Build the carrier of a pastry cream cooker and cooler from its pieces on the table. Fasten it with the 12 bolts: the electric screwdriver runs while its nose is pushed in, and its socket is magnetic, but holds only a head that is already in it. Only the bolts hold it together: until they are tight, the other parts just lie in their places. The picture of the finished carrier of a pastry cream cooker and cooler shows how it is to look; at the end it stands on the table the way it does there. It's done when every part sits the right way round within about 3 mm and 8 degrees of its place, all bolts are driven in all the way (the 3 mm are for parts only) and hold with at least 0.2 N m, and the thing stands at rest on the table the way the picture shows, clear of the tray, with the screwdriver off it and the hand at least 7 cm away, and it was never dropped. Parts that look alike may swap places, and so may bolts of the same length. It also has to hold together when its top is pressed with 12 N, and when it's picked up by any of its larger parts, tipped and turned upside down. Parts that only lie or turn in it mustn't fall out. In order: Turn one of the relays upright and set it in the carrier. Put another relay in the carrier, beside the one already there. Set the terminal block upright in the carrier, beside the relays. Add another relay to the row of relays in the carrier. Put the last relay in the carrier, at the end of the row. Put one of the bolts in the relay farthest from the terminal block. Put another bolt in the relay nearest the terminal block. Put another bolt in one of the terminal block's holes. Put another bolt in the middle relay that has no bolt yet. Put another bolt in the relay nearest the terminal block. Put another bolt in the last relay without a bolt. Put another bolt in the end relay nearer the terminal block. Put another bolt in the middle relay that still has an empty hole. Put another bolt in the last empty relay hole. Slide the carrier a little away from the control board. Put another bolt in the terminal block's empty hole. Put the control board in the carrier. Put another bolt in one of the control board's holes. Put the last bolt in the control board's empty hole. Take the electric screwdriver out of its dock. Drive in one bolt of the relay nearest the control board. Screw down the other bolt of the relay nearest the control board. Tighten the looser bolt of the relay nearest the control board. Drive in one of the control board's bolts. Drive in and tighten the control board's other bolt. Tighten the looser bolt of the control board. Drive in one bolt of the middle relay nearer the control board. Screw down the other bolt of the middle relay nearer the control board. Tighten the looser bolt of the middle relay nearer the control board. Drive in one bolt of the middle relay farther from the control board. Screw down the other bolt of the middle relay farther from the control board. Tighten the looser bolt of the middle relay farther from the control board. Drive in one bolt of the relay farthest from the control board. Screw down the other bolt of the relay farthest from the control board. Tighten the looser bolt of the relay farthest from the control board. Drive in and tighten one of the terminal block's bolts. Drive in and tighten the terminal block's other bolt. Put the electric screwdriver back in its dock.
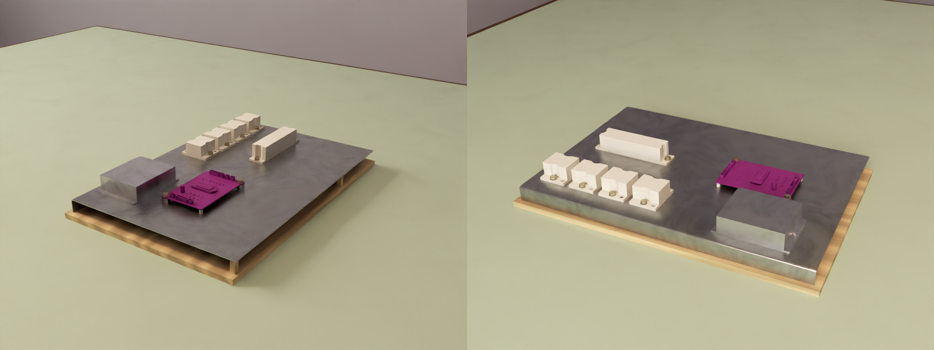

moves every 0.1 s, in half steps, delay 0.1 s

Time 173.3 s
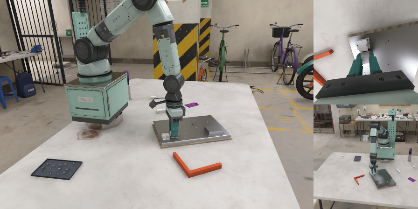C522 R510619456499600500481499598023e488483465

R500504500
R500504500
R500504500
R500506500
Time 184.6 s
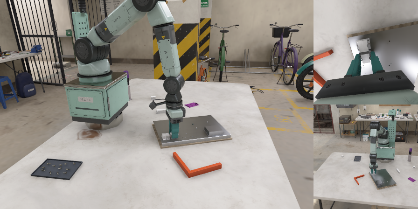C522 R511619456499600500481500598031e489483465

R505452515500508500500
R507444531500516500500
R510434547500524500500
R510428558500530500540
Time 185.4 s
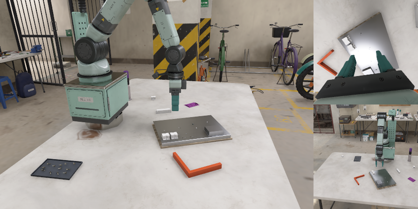C522 R514593475501600500516500599068e478463485

R506456571498536495500
R503468570498536495500
R501480567497536492500
R499486568497536492500
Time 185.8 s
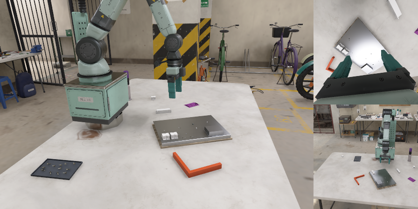C522 R515584490505600497541501591087e472456500

R497494568495536491500
R494500564493536491500
R491508561493536491500
R491514561493536491500
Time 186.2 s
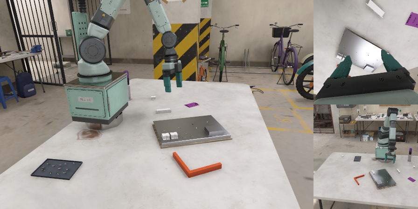C522 R514583504510599490564501577087e468455515

R488522558490534492500
R485530559488534491500
R484538556488532491500
R483546554487532490500
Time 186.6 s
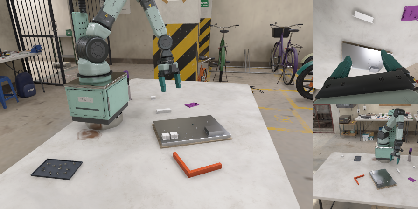C522 R511588517512597480582501558087e465459536

R479556554484534492500
R476562551484532492500
R478564545483530493500
R479562541485528494500
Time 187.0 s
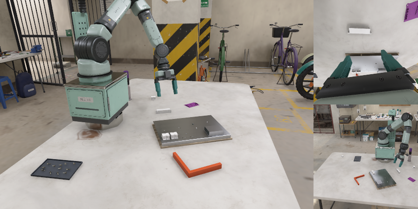C522 R507601528512593466593501536087e461474561

R480556535487524495500
R479548531490518498500e480566550
R484544524492514499500
R492540516494510500500
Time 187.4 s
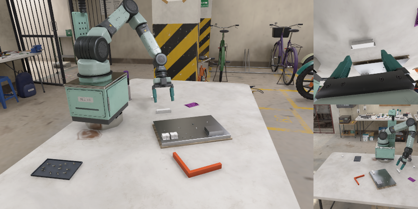C522 R503612535508589455598501520087e455492577

R494536509496506499500
R497526503
R500514500
hold
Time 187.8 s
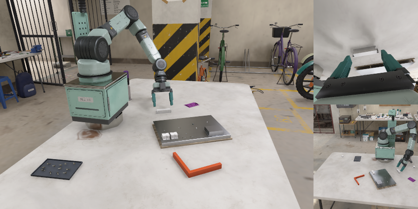C522 R502619537507588453599501516087e454500582

hold
hold
R500500500
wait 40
R498504499
R496510499
R497520497
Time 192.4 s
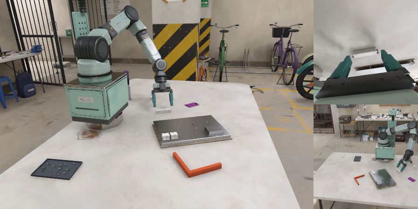C522 R502619537507588453599501516087e454501582

R499526497
R498524499
R500516500500500500496
R500508500
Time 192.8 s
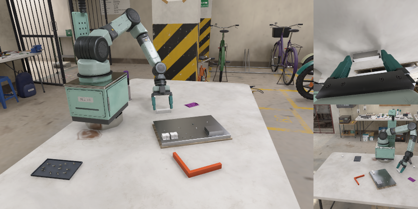C522 R501624536507588453599501516087e456504582

hold
R500502500500500500506
R500500500500500500506
R500500500500500500506
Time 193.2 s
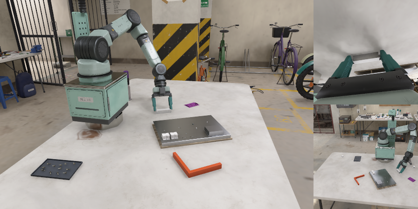C522 R501625536507588453599501516083e456505582

R500500500500500500506
R500500500500500500506
R500500500500500500506
hold
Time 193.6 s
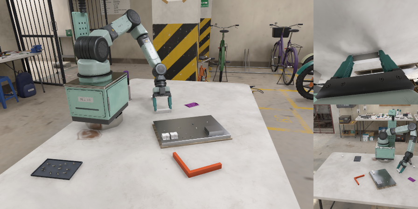C522 R501625536507588453599501516075e456505582

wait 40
R500496500
R500490500
R501478498502500501500
R500464496504500501500
R504452491508500501500
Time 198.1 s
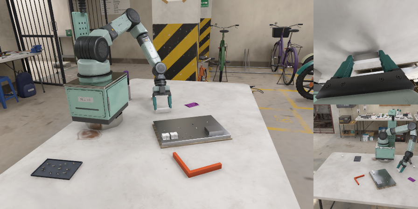C522 R501623536507588453599501516075e456503582

R511442483514500503500
R517434474522500504500
R517424464528500505500
R519422458535500505500
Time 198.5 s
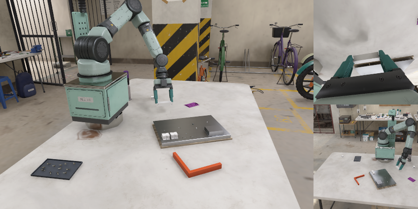C522 R503611532505593463599501516075e461487571

R520424454536500506500
R521432452536500508500
R518444453536500508500
R516454453538500507500
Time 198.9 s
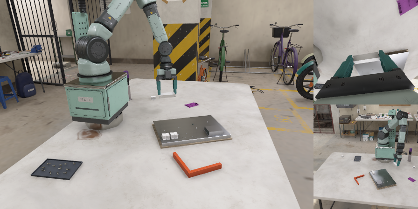C522 R507595523501599488599501517075e470464539

R515464452538500507500
R513474451536500506500
R512484449538500507500
R510492448538500507500
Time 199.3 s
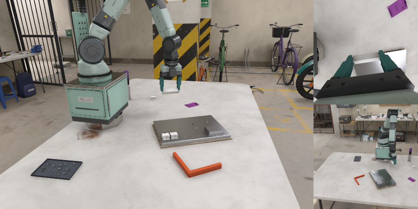C522 R510587513496599516598501517075e473458511

R508500447538500507500
R505506448538498507500e536536420
R506514446538498507500
R504522446536500506500
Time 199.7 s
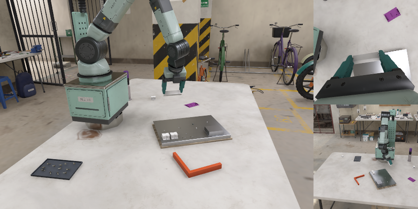C522 R512586502491590543598501518075e479463492

R500530446536500506500
R498538445538500507500
R495548447538500508500
R492554450534500507500
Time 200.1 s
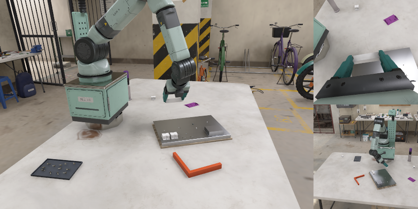C522 R512592490487574566598500519075e488477473

R490556453532500506500
R491554458528500505500
R493550463525500503500
R495546470518500503500
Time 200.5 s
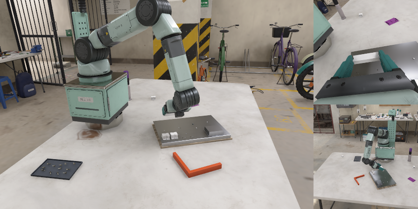C522 R511604480484555582598501519075e493499456

R497542481512500503500
R499536491
R499528497502500501500
R500516500
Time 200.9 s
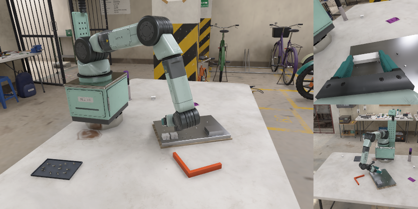C522 R510613475483546587598500519075e493513450

R500506500
hold
R500500500
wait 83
R501504498
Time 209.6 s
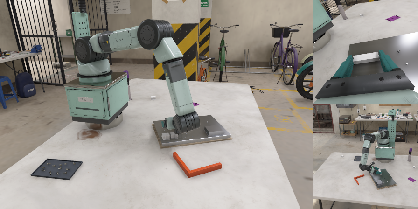C522 R510615475483546587598501519075e494515449

R500506496
R498506495498500499500
R500506496
R500506496499502497500
